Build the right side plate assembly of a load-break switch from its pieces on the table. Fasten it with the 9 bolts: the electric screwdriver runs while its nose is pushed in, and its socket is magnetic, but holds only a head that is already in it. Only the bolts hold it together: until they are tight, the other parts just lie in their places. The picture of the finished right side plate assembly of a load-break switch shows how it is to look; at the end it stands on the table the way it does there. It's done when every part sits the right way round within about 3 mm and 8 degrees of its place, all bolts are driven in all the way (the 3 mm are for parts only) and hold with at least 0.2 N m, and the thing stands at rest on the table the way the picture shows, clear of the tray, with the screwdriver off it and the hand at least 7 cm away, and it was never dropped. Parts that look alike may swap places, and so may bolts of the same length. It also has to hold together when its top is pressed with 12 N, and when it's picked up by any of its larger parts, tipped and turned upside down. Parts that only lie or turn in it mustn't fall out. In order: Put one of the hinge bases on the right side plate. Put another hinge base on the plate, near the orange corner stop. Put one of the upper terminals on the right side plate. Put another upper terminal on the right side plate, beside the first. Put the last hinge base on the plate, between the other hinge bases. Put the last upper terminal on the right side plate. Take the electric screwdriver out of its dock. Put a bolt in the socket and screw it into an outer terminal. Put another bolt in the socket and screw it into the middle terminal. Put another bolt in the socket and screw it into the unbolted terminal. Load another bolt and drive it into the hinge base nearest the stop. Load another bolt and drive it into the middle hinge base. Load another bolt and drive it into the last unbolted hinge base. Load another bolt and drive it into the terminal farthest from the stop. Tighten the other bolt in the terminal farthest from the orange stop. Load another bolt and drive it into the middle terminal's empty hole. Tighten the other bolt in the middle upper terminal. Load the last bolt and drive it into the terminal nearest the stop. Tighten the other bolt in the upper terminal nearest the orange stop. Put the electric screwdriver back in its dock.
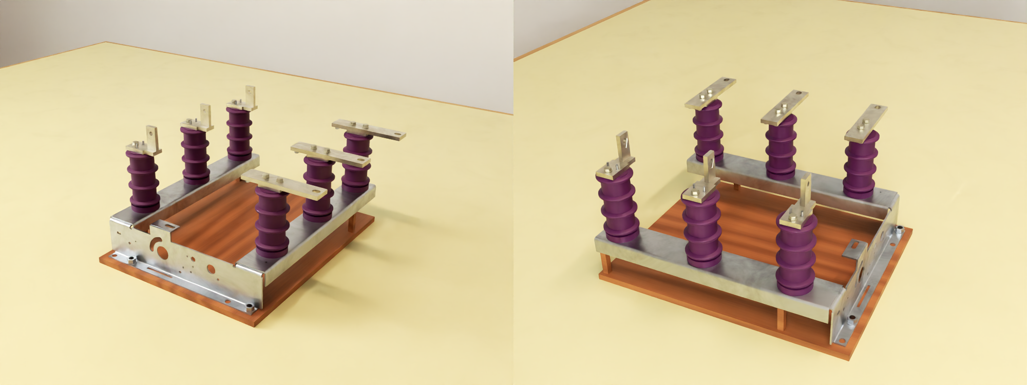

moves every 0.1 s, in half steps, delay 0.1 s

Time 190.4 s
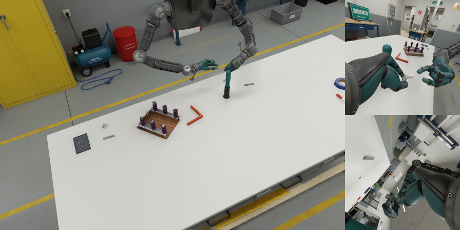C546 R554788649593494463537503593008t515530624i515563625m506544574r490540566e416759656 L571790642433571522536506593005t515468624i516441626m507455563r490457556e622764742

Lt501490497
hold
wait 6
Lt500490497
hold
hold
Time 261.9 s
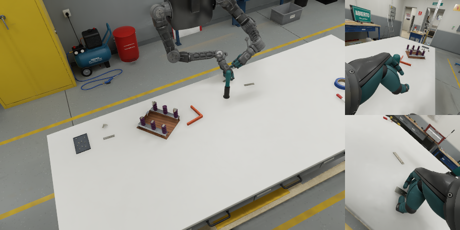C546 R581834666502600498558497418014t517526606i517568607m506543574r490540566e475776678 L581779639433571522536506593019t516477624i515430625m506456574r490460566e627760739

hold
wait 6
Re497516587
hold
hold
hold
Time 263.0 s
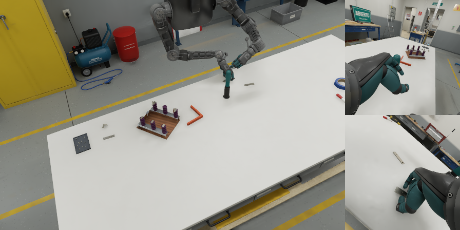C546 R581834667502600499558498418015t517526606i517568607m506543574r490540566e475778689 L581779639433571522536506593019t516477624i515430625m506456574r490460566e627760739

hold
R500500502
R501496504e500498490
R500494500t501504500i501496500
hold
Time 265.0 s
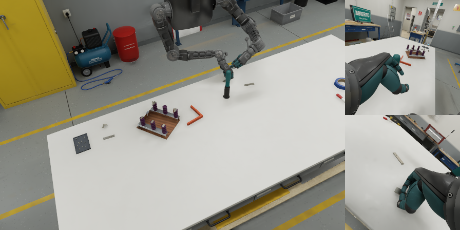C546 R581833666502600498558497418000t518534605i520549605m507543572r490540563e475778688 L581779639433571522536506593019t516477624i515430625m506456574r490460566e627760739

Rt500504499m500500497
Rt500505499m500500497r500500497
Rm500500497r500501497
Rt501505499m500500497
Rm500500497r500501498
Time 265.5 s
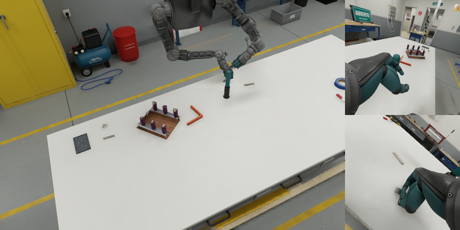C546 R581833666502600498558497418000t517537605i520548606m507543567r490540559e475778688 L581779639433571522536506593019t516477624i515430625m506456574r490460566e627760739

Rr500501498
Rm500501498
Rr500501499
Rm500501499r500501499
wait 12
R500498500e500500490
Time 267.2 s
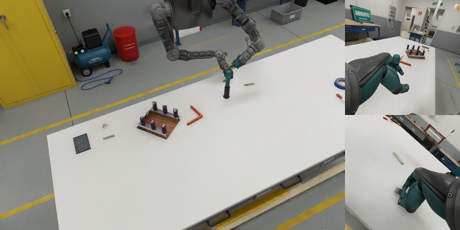C546 R581833666502600498558497418000t518538605i520548606m507545563r490543556e475778688 L581779639433571522536506593019t516477624i515430625m506456574r490460566e627760739

R500496500e500498482
R500494500
R500492500e500498484
R500488502e501496477
R500484500
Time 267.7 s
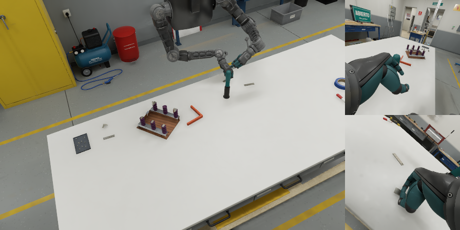C546 R581832666502600498558497418000t518538605i520548606m507545563r490543556e475778684 L581779639433571522536506593019t516477624i515430625m506456574r490460566e627760739

R500480500e502496481
R500478500e502496475
R500474498e501496477
R500474498e502496481
R500484500
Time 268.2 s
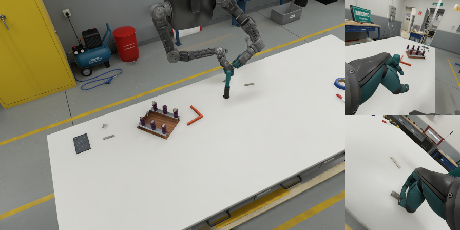C546 R581825666502600498558497418000t518538605i520548606m507545563r490543556e475777678 L581779639433571522536506593019t516477624i515430625m506456574r490460566e627760739

R500494500
hold
hold
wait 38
R500502500e502496491
R500504500
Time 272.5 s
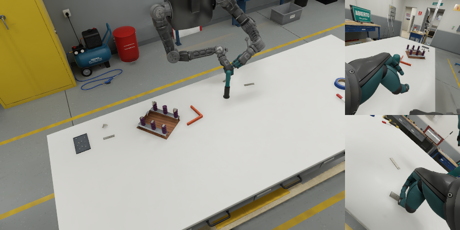C546 R581824666502600498558497418000t518538605i520548606m507545563r490543556e475776677 L581779639433571522536506593019t516477624i515430625m506456574r490460566e627760739

R500506500e504496483
R500510500
R500514498498500500500e504494483
R500516500e503492481
R500516500
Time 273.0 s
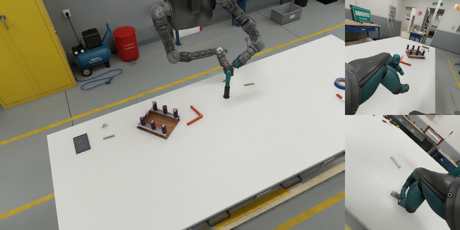C546 R581827666502600497558497418000t518538605i520548606m507545563r490543556e475775673 L581779639433571522536506593019t516477624i515430625m506456574r490460566e627760739

R500518500e503496487
R500516502e504492483
R500516500e504492484
R500516500
R500512500e503496487
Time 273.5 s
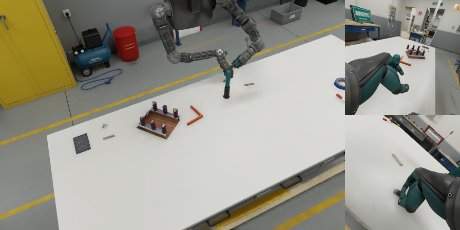C546 R581831666502600497558497418000t518538605i520548606m507545563r490543556e477773669 L581779639433571522536506593019t516477624i515430625m506456574r490460566e627759739

R500508500
R500506498
R500504500
hold
hold
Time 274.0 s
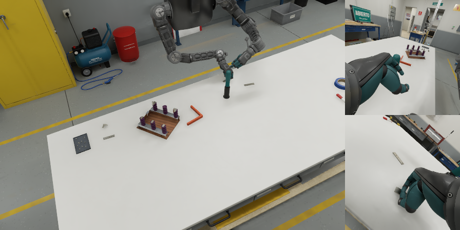C546 R581833666502600497558497418000t518538605i520548606m507545563r490543556e477773668 L581779639433571522536506593019t516477624i515430625m506456574r490460566e627760739

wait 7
Rt500500501i500502499m500500502r500499502
Rt500493501i499512501m499500504r500498506
Rt500489501i498515501m499499509r500497507
Rt500490502i498516502r500498507
Rt499494501r500500505
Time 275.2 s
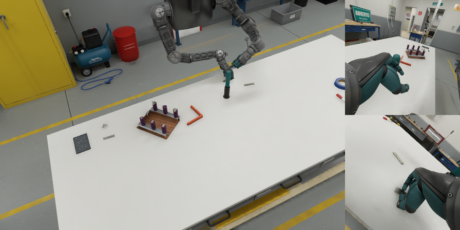C546 R581833666502600497558497418008t518530606i518561607m506544570r490540562e477773668 L581779639433571522536506593019t516477624i515430625m506456574r490460566e627760739

Rt499497500m500500502
Rm500500502
hold
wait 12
R500496500
R500492500
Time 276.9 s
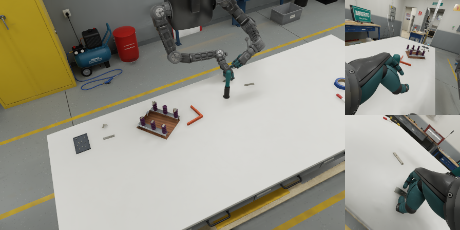C546 R581833666502600497558497418015t517526607i517568608m506543574r490540566e477773668 L581779639433571522536506593019t516477624i515430625m506456574r490460566e627760739

R500486500
R498480500
R500476500
R500476500
R500480500
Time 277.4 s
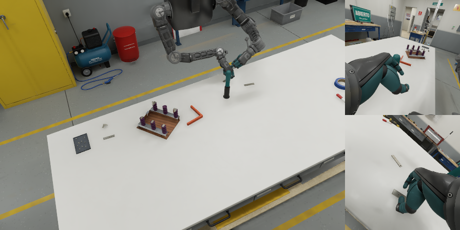C546 R581828666502600497558497418015t517525607i517568608m506543574r490540566e477773667 L581779639433571522536506593019t516477624i515430625m506456574r490460566e627760739

R500488500
R500494500
hold
hold
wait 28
R498494499500500498500e498496490
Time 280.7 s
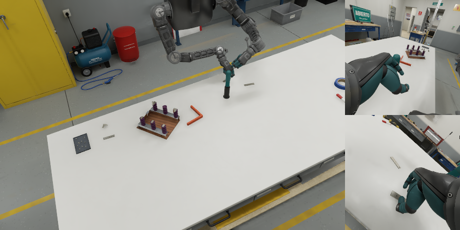C546 R581826666502600497558497418015t517525607i517568608m506543574r490540566e477773667 L581779639433571522536506593019t516477624i515430625m506456574r490460566e627760739

R495488497
R487486491502498500500
R478484487502498500500
R473488482
R475496481
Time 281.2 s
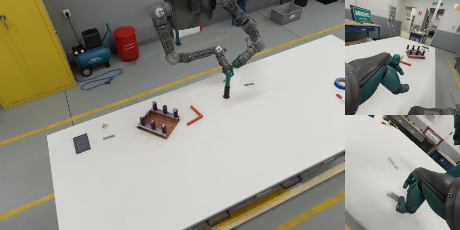C546 R579823664503600498558496419015t517525607i517568608m506543574r490540566e473772664 L581779639433571522536506593019t516477624i515430625m506456574r490460566e627760739

R484504485498502500500
R492508492
R495506497
hold
hold
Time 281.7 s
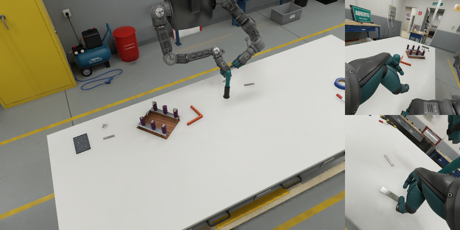C546 R575823661503600497558496418015t517525607i517568608m506543574r490540566e469772662 L581779639433571522536506593019t516477624i515430625m506456574r490460566e627760739

hold
hold
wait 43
R503504503
R508508506
R515516511
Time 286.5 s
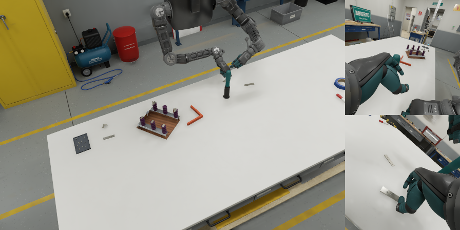C546 R575824661503600497558496418015t517525607i517568608m506543574r490540566e469773663 L581779639433571522536506593019t516477624i515430625m506456574r490460566e627760739

R520524514500500502500
R520528516
R520530516
R517528512
R512522507
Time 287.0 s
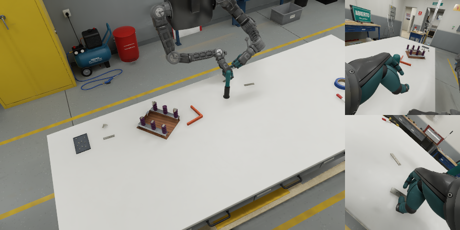C546 R580831665502600497558497418015t517525607i517568608m506543574r490540566e475773667 L581779639433571522536506593019t516477624i515430625m506456574r490460566e627760739

R505516505
R500510502e503498497
hold
R502500500
hold
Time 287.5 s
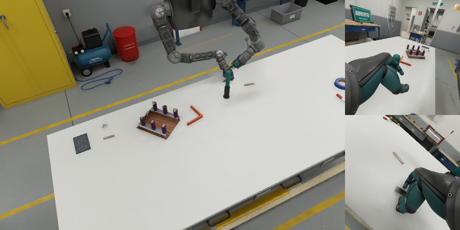C546 R581834666502600497558496418015t517525607i517568608m506543574r490540566e477773668 L581779639433571522536506593019t516477624i515430625m506456574r490460566e627760739

R500500500
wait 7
R500502500
hold
hold
hold
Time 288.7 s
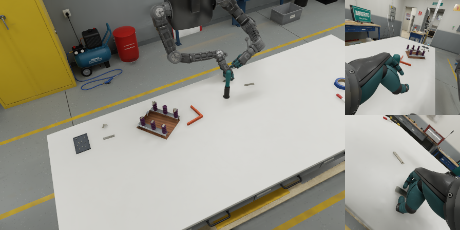C546 R581834666502600497558496418015t517525607i517568608m506543574r490540566e477773668 L581779639433571522536506593019t516477624i515430625m506456574r490460566e627760739

R500502500
hold
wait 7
Re484526570
hold
hold
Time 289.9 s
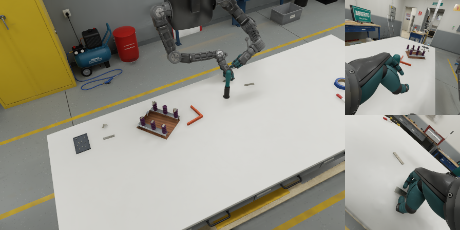C546 R582834665502600497558496418015t517525607i517568608m506543574r490540566e476775674 L581779638433571522536506593019t516477624i515430625m506456574r490460566e627760739

R501500496500500500500
R501500496
R500496502t501500500e500498492
R499494504t501502500i500497500
Rt501505500i501495500
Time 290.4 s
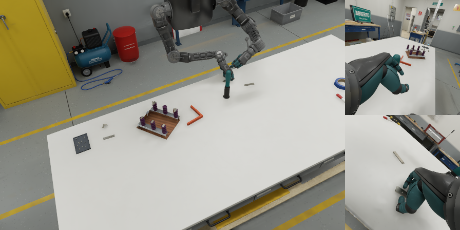C546 R581834666502600498558497418015t517525606i517568608m506543574r490540566e475776676 L581779639433571522536506593019t516477624i515430625m506456574r490460566e627760739

Ri500495500
Ri500495500
Rt500502500i500495500
Ri501495500
Rt500502500i500499500
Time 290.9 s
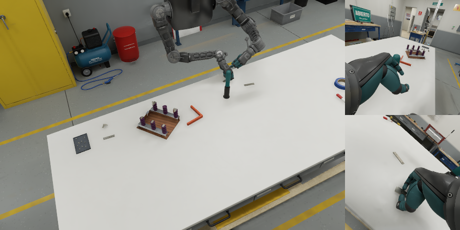C546 R581834666502600498558497418007t518531607i518562608m506543574r490540566e475776676 L581779639433571522536506593019t516477624i515430625m506456574r490460566e627760739

Rt500503500
Rt500502500i500499500
Rt500501498i501496498
Rt500503497i501493497m500500497r500500497
Rt500505497i501493496
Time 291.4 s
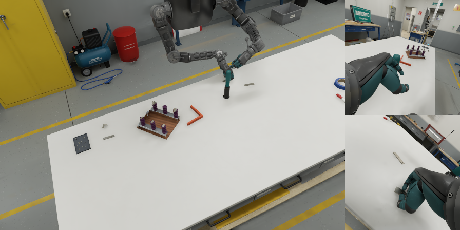C546 R581834666502600498558497418005t518532607i518560608m506543574r490540566e475776676 L581779639433571522536506593019t516477624i515430625m506456574r490460566e627760739

Rm500500497r500500497
Rm500500497r500500497
Rm500500497
Rm500500497r500500497
Rm500500497r500501497
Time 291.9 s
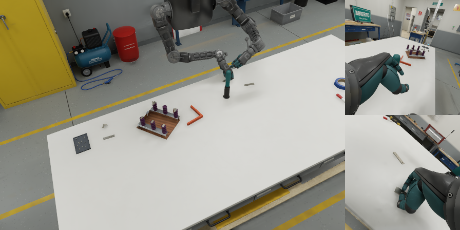C546 R581834666502600498558497418005t518532607i518560608m506544568r490541561e475776676 L581779639433571522536506593019t516477624i515430625m506456574r490460566e627760739

Rm500500497
Rm500500497r500501498
Rm500500497r500501498
Rm500501498
Rr500501499
